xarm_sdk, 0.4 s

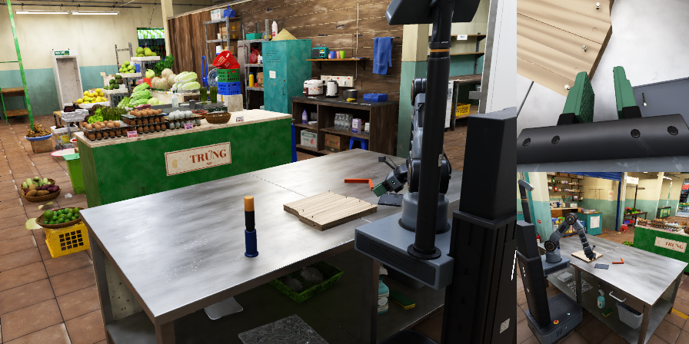R 414 -182 837, 65 40 -65, 53 -85 0, 26. Base. Camera -700 1111 1415, 81 -51 -28, -54 -84 -4
arm.set_servo_cartesian([414.0, -182.5, 836.9, 179.7, -49.7, 32.3])
arm.set_gripper_position(236)
base.move(0.0, 0.0, 0.0)

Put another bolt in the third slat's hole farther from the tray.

arm.set_servo_cartesian([403.2, -249.9, 813.9, 179.6, -61.9, 31.0])
